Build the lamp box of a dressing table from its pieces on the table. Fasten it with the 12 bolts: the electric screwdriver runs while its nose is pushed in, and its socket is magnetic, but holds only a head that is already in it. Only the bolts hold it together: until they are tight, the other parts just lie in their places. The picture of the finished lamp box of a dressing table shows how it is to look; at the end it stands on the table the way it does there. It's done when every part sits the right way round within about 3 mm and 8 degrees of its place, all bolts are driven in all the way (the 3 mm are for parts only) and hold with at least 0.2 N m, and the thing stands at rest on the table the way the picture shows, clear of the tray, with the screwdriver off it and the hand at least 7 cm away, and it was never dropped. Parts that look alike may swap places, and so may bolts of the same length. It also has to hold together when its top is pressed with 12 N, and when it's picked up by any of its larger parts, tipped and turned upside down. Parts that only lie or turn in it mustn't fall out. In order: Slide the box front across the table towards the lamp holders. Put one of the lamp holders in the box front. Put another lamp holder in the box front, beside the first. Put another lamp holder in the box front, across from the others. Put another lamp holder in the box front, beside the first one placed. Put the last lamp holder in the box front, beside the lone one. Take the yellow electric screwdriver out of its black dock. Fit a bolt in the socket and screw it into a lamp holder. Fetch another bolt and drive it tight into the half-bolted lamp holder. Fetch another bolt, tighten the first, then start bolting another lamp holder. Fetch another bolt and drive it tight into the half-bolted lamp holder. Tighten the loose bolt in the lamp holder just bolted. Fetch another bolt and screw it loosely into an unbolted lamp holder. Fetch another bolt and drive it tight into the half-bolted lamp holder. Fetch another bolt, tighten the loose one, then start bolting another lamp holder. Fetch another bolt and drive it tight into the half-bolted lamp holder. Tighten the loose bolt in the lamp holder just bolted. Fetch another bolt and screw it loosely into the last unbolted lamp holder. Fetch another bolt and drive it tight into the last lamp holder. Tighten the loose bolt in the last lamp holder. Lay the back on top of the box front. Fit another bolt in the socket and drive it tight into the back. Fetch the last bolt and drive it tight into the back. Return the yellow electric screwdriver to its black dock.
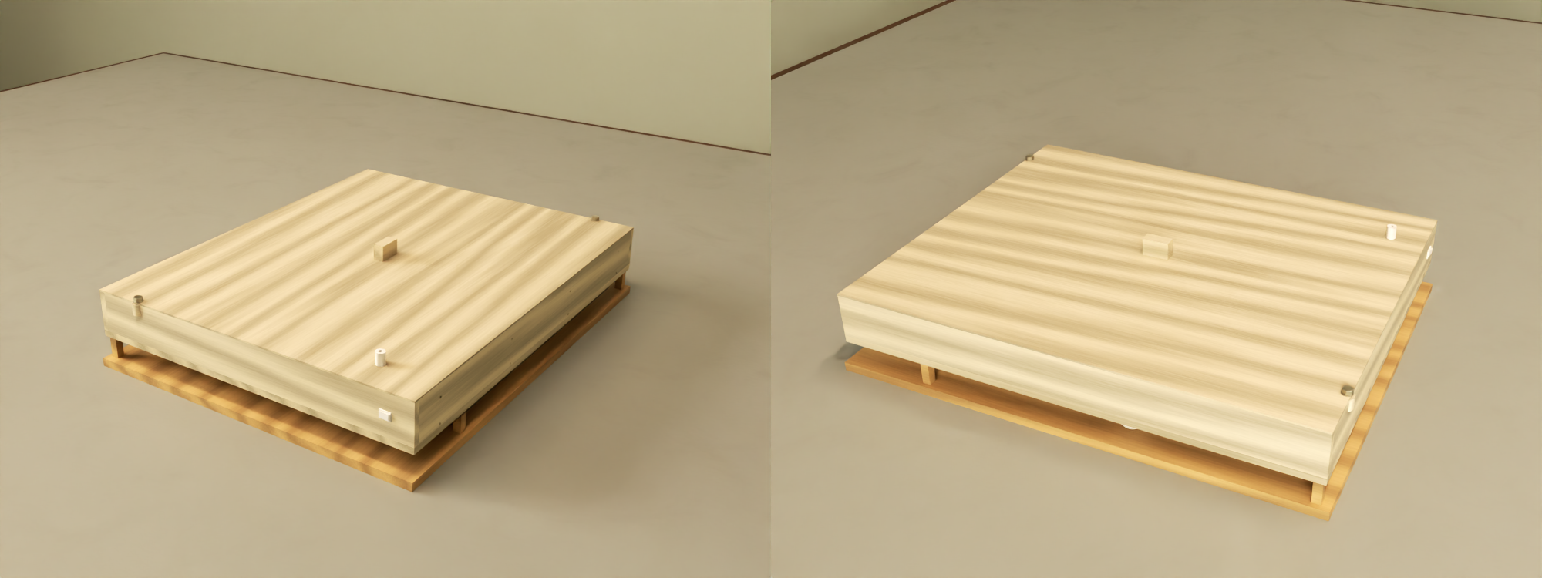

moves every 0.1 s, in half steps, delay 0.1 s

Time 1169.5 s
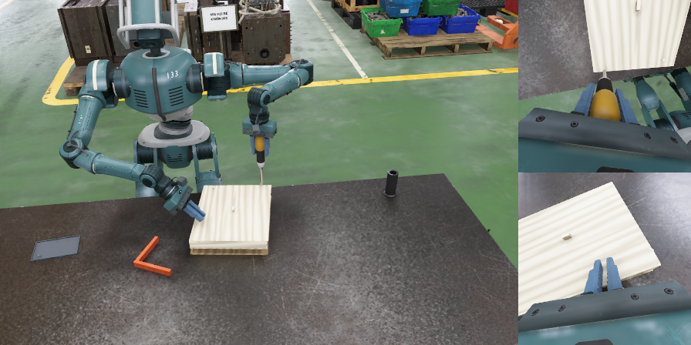C533 R447735554568572485479500402010e339688588 L497705604500600500406500535036e538655668

L493500505
L495500502
L496500498
L498500495
L501500494
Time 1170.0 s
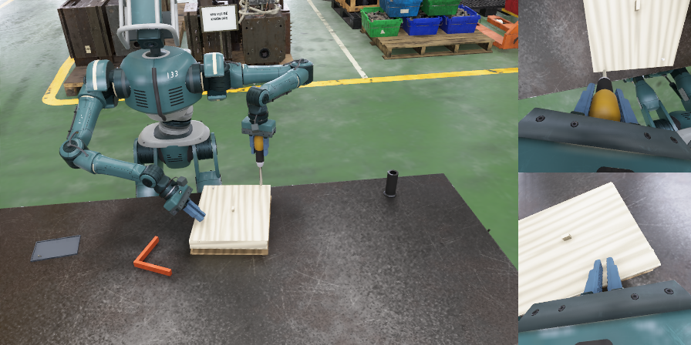C533 R447735554568572485479500402010e339688588 L497705604500600499406500534036e538655668

L503500495
hold
L503500499
L502500501
L501500503
